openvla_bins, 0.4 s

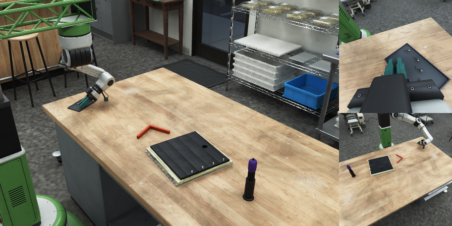R -545 -49 2238, -70 71 -9, -52 -42 75, 11. Base. Camera 1077, -1 -87 -49

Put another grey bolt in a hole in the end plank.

128 129 129 127 127 128 0 128 128 128
